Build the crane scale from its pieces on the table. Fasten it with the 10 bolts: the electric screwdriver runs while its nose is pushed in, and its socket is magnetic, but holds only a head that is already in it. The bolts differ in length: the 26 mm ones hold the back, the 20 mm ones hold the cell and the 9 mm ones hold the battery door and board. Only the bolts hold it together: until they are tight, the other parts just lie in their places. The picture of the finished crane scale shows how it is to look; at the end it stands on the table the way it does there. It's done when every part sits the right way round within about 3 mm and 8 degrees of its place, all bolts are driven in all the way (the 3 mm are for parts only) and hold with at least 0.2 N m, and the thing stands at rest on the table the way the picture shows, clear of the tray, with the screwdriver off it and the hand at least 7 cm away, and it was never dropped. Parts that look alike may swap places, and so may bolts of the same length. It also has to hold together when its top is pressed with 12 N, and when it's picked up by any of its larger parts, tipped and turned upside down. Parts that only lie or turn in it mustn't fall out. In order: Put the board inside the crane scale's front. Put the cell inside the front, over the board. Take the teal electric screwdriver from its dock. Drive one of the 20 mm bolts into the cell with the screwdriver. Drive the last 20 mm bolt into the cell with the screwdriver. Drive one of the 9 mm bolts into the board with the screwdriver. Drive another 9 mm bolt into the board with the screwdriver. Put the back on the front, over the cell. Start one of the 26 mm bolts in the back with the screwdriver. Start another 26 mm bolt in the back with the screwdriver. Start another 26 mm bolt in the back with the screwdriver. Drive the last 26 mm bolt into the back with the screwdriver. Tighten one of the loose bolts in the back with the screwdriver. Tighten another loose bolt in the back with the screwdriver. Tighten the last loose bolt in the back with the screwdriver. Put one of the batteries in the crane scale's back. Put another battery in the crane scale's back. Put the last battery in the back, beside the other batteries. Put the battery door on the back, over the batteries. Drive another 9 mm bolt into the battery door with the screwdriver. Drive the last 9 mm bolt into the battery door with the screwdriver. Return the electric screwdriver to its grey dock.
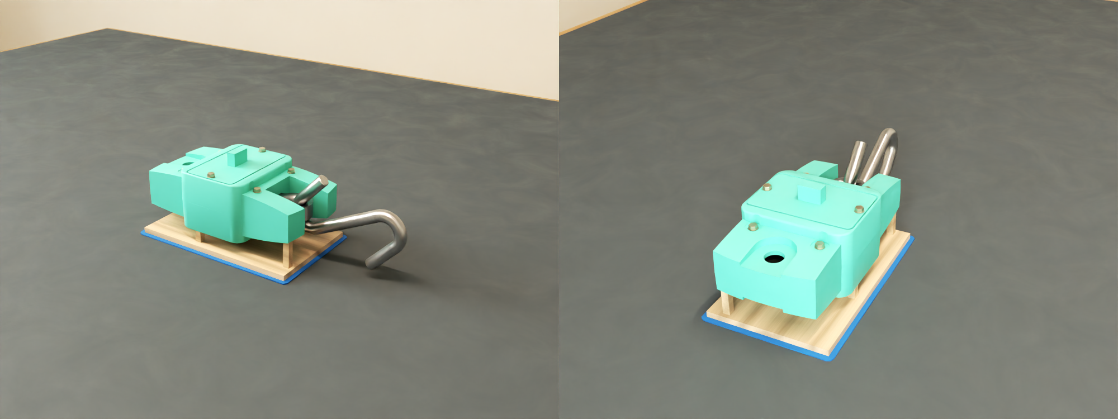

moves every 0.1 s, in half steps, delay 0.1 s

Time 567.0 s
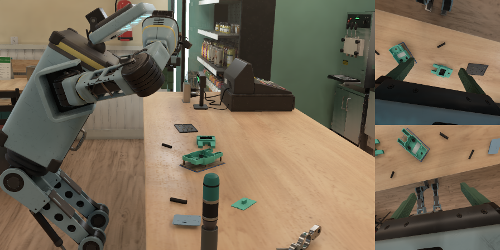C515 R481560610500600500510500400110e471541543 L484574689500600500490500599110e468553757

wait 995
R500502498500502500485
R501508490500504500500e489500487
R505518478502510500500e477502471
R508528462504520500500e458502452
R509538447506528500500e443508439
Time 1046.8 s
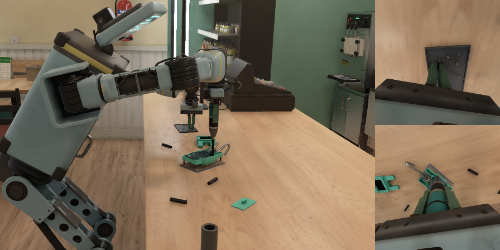C515 R529598637501600501509501400037e498543566 L510642768501600500400500506006e433584773

L500490500
R500506500 L504486502
L512486501
R502506500 L526492504
L539496509
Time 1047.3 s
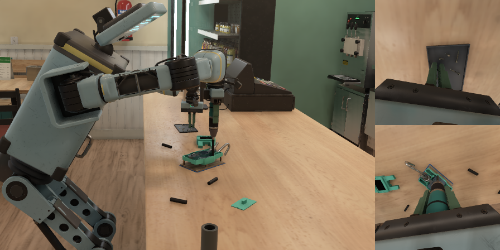C515 R529598637501600501509501400037e498543567 L511640768501600500400500506006e434584773

L547502513
L549504513
L539506509
L526508506
L516510503
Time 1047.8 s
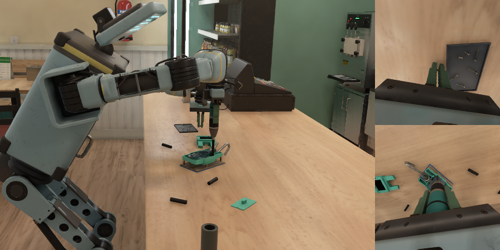C515 R529598637500600501510501400037e498543567 L522640771500600500400500506006e445586767

L508514501
R500506500 L502512502
L502510500
hold
L500502498500500500514
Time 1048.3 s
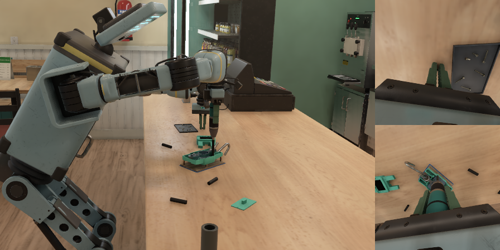C515 R529598637500600501510501400037e498543567 L525643772501600501400501506006e448587765

L500502500500500500506
hold
hold
hold
R500506498
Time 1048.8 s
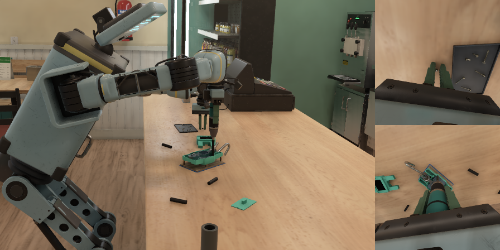C515 R529598637500600501510501400037e498543567 L524643772500600500400500506012e448587765

hold
hold
R500506500
L500498500
L500496500
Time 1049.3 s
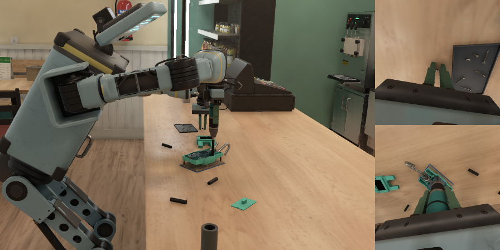C515 R529598637501600501510501400037e498543566 L524643772500600500400500506012e448587765

L502490500500502500500
R500506500 L504484502500504500503
L507484510500512500503
L507488518500520500495
R500506498 L505492518500522500500
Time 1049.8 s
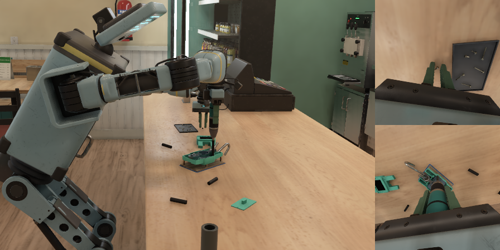C515 R529598637501600501510501400037e498543566 L525640773500600500401500511015e448586765

L503492516500520500500
L503494512500514500500
R498506500 L503496508500508500500
L502500504500504500500
hold
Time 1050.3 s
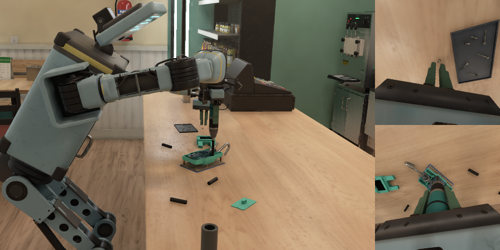C515 R529599637501600501509501400037e498543566 L526638776501600500403500526010e450584765

R500508500
hold
hold
hold
hold
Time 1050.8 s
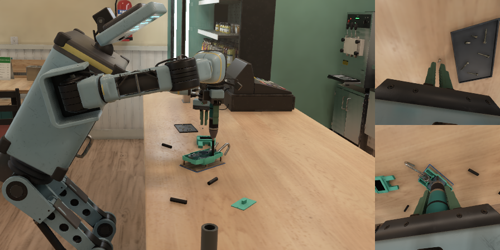C515 R529599637501600501510501400037e498543566 L526638776501600500404501527010e450584765

hold
hold
hold
hold
hold
L500500500
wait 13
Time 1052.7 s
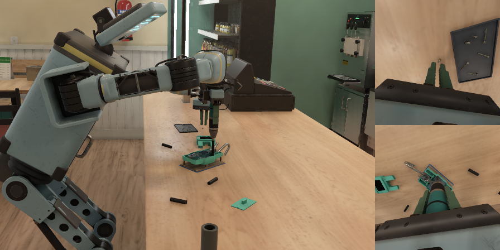C515 R529599637501600501510501400037e498543566 L526638777501600500404501527010e450584765

hold
hold
hold
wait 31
L500502500500502500500
L500504502500512500500
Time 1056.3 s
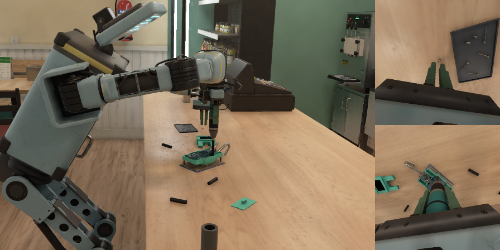C515 R529599637501600501509501400037e498543566 L526638777501600500404501527010e450584765

L500508502500522500500
L500514502500532500500
L500518500500536500500
L500518500500524500500
L502514498500510500500
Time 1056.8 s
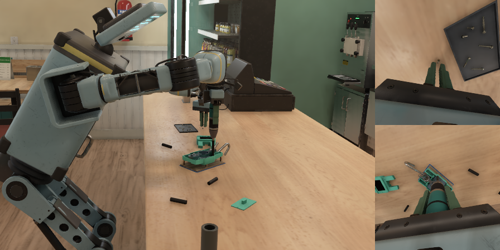C515 R529599637501600501509501400037e498543566 L526641777501600500412501548010e450585765

L502510498
L500508500
hold
L500504500500500502497
hold
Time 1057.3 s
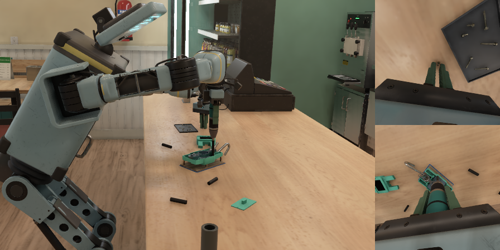C515 R529599637501600501510501400037e498543566 L526643777500600500414500552005e450586764

L500504498500500500497
L500504500
Le498494502
hold
hold
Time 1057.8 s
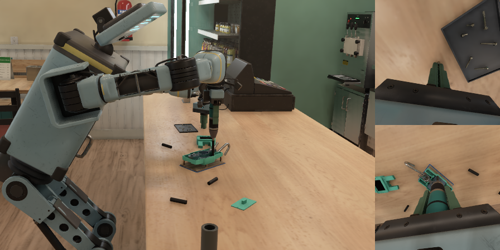C515 R529599637501600501509501400037e498543566 L526643777500600500414500552002e450585764

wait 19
R498504500 L500502500
R498502498 L500500500
R498498498 L500492500
R500492500 L498480500
R500482500 L497472490496496498500
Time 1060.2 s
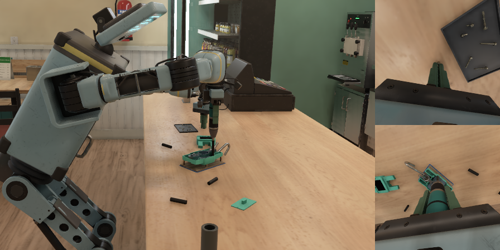C515 R529598637501600501509501400037e498543566 L526642777500600500414500552002e450585765

R502470500 L494470472490492499500
R501464510502500500500 L490472447484484501500
R496466526510500501500 L485472423476476502500
R491472551520500503500 L480474405470472502500
R485482577530500502500 L477476397468470502500
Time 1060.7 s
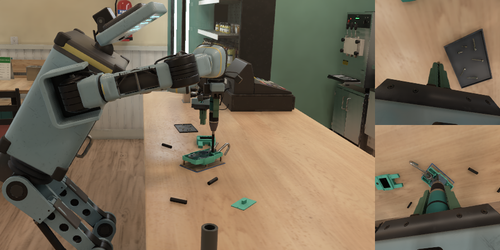C515 R529592640500600504509504401037e498541568 L524635765501599489409506541002e447584767

R478488596538500501500 L477476395466470504500e475508510
R475488604542500503500 L477472397464470506500
R473488608544500505500 L481470397464470508500
R475488610544500505500e506532524 L483470397465472510500
R481488602540500503500 L486470405467474512500e492510501
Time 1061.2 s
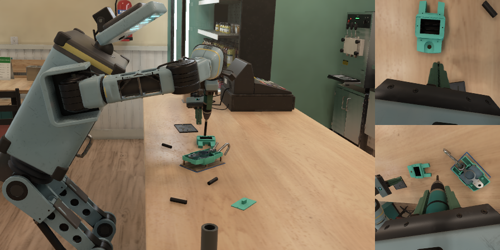C515 R523588665497592538509538408037e499547573 L518627737504591460401509510002e440587769

R486488587534500502500 L488472417473478512500
R490486565528500502500 L492476436478484507500
R492494537518500503500 L493490454484490505500
R495494518510500499500 L496492474
R496496506504500500500 L499496490
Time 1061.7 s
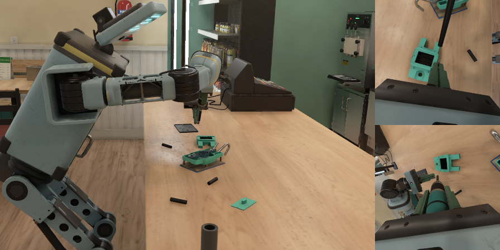C515 R520586686494578562507563422037e500554579 L515621717506580441400501491002e438590769

L500500498498500500500
hold
L500500500
hold
hold
hold
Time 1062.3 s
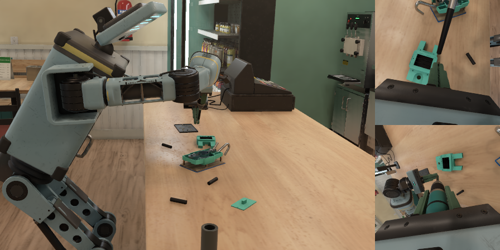C515 R519586687494577563507564423037e500554579 L515621716506580440400500491002e439590769

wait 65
R500498500
R498500502
R496504506
R493508511
R491512511
R493512511
R495508508 L500498500
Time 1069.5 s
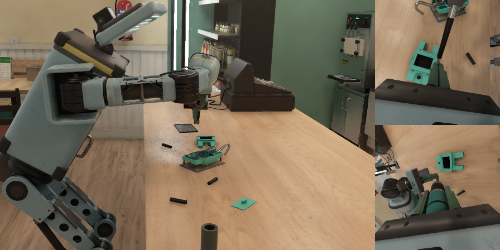C515 R518588689494577563507564423037e500555581 L515621716506580440400500491002e439590769

R498502506
R500500502
hold
hold
hold
hold
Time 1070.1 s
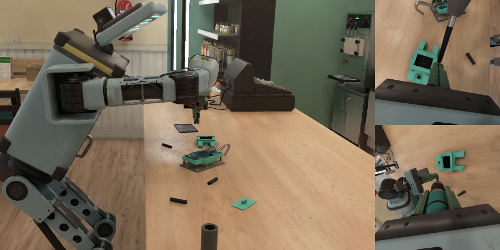C515 R518589690494577563507564423037e500556582 L515621716506580440400500491002e439590769

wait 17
R500496500
R502494498
hold
hold
R500498500
R498500502
R498500502
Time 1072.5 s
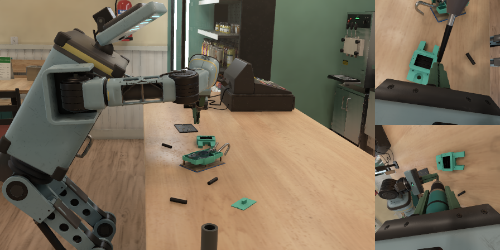C515 R518589690494577563507564423037e500556582 L515621716506580440400500491002e439590769

hold
hold
hold
R500498500
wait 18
R500500500
R500500502
R500504504
R498506506 L500498500500500500500
R499508508
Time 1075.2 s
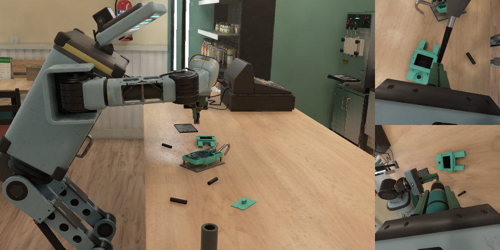C515 R518590691494577563507564423037e499556582 L515621716506580440400500491002e439590769

R501506508
R498506506
hold
R498506504
hold
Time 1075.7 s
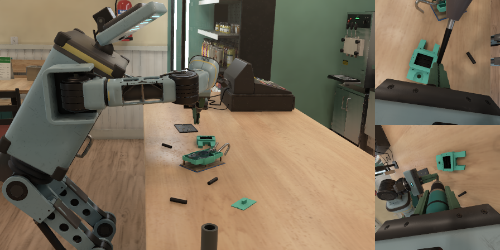C515 R518591692494577563507564423037e499556583 L515621717506580441400500490002e439590769

R498504506
R500500506
R500496500
R498492494
R498494494
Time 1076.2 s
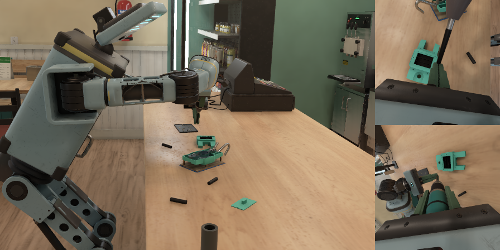C515 R518590691494577563507563423037e499556584 L515621717506580440400500491001e439590769

hold
hold
hold
hold
hold
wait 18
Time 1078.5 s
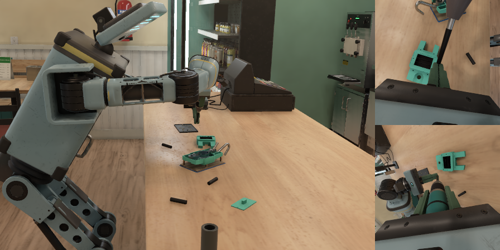C515 R518590691495577563507564423037e499556583 L515620716506580440400500491001e439590769

hold
hold
L500500500500500500514
L500502498500500500508
hold
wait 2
